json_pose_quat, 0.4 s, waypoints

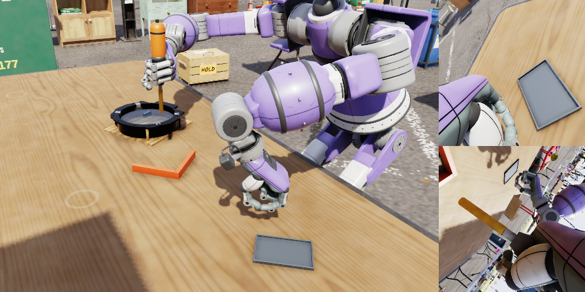R 636 -67 244, 96 25 -15, -28 94 -19, 0, tips 35 63 103, 20 36 71, 6 33 72, -9 29 68. L 533 305 59, 8 -25 -96, 84 -50 20, 0, tips 18 -40 106, 19 -53 108, 6 -44 70, -10 -41 62. Base. Camera 944 815 531, -47 -76 -45, -86 51 2
{"right": {"position": [0.636, -0.067, 0.244], "rotation": [0.650, -0.170, 0.740, 0.021], "gripper": 0.000, "thumb": [0.035, 0.063, 0.103], "index": [0.020, 0.036, 0.071], "middle": [0.006, 0.033, 0.072], "ring": [-0.009, 0.029, 0.068]}, "left": {"position": [0.533, 0.305, 0.059], "rotation": [0.130, 0.867, 0.480, -0.028], "gripper": 0.000, "thumb": [0.018, -0.040, 0.106], "index": [0.019, -0.053, 0.108], "middle": [0.006, -0.044, 0.070], "ring": [-0.010, -0.041, 0.062]}, "base": [0.000, 0.000, 0.000]}

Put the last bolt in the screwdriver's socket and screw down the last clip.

{"right": {"position": [0.633, 0.030, 0.306], "rotation": [0.651, -0.133, 0.747, -0.006], "thumb": [0.034, 0.065, 0.102], "index": [0.020, 0.044, 0.056], "middle": [0.006, 0.042, 0.057], "ring": [-0.010, 0.040, 0.052]}, "left": {"position": [0.531, 0.189, 0.065], "rotation": [0.287, 0.790, 0.536, -0.086], "thumb": [0.018, -0.041, 0.106], "index": [0.019, -0.051, 0.107]}}
